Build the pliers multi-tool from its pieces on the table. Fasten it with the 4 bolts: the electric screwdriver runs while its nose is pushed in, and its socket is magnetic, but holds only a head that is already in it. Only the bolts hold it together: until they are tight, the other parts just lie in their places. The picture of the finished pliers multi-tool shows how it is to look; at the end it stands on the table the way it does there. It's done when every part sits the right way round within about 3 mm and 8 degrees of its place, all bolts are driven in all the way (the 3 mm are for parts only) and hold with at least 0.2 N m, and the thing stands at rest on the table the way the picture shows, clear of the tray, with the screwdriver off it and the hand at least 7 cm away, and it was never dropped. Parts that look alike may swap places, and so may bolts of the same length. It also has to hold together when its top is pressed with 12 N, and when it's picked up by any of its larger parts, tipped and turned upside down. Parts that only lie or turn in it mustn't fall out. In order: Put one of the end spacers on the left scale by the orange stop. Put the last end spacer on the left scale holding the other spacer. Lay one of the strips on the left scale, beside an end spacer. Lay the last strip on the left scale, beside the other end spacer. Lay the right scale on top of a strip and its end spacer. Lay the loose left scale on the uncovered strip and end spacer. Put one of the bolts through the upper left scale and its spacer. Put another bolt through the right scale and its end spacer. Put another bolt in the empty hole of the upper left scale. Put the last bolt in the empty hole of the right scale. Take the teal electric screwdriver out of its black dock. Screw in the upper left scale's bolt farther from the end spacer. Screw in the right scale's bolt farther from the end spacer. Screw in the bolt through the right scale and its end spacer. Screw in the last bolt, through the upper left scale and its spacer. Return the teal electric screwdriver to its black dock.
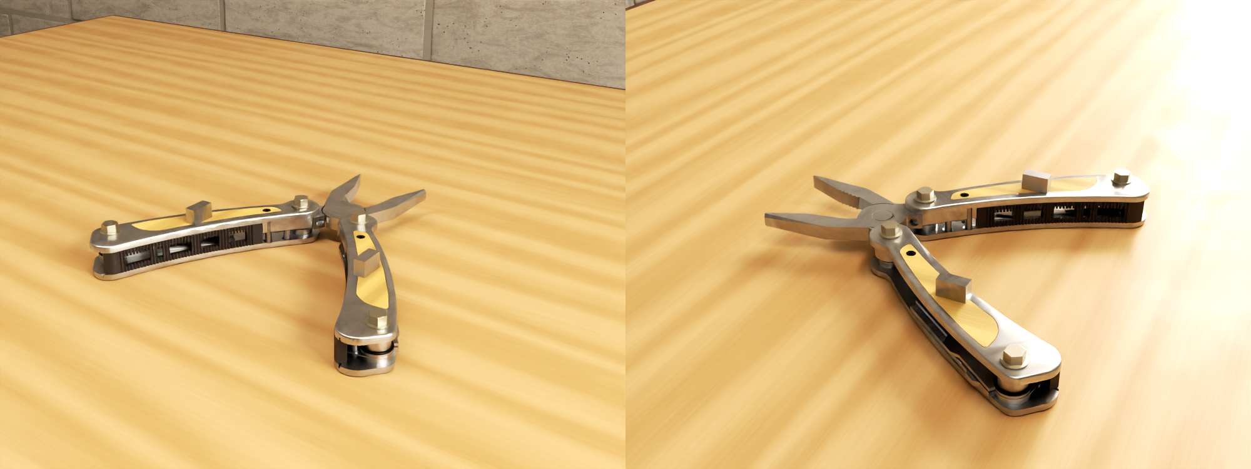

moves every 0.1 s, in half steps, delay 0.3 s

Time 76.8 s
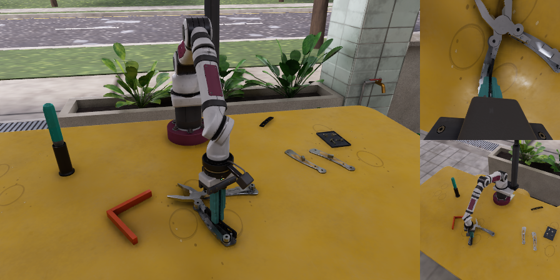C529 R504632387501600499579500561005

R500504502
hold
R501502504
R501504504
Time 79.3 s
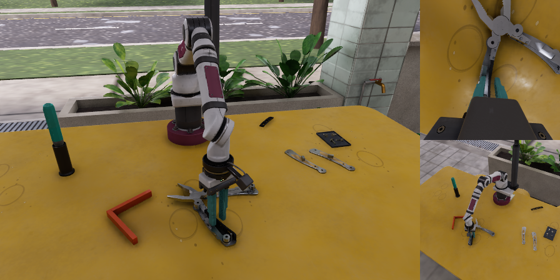C529 R504632388500600499580501560030

hold
hold
hold
hold
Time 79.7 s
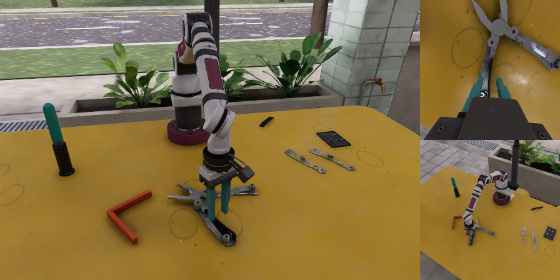C529 R504628388500600499580501560030

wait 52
R500500500500500500514
R505498505500498500500
R514494513500494500500
R530488526500490500500
R543482541500486500500
R558480556500482500500
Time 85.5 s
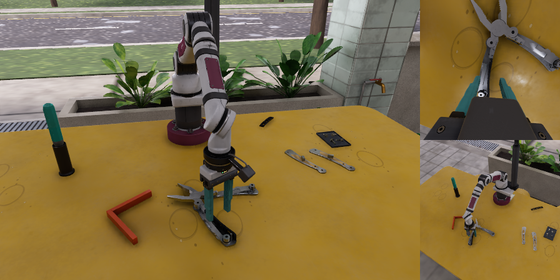C529 R505628389500600499579501562044

R569480566502478500500
R571484573502474502500
R569488577502474502500
R568492581502474500500
